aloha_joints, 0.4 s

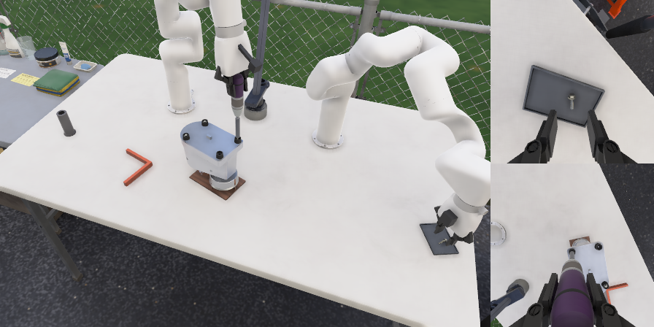R joints 31 2 19 89 1 80 -10, 395 71 405, 9 15 -98, 87 -50 1, 37. L joints -39 32 -11 104 8 46 79, 434 758 58, 0 -1 -100, 73 69 -1, 40. Camera 1255 409 1010, -66 -24 -71, -34 94 0
[-0.684, 0.552, -0.192, 1.807, 0.140, 0.800, 1.383, 0.45, 0.533, 0.034, 0.337, 1.546, 0.017, 1.389, -0.182, 0.41]

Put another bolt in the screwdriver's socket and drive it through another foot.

[-0.684, 0.552, -0.192, 1.807, 0.140, 0.799, 1.383, 0.45, 0.533, 0.032, 0.337, 1.558, 0.018, 1.379, -0.184, 0.00]
